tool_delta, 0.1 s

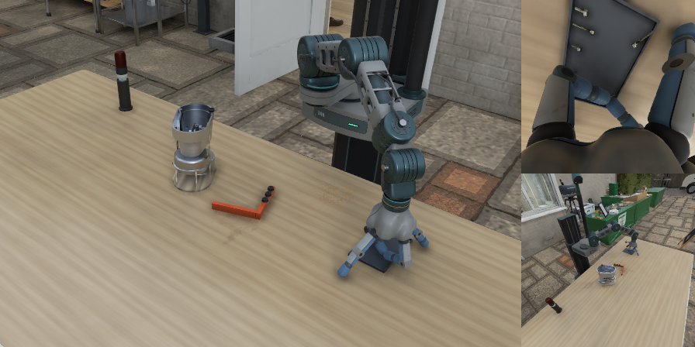R 315 883 1006, 0 100 0, 46 0 -89, 0, tips 0 -9 127, 119 0 143, 0 9 127, -118 0 143. Base. Camera 888, 2 54 84, 100 -3 0

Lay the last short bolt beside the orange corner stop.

R500500495t500501500i497500502m500499499r502500502 B500500500
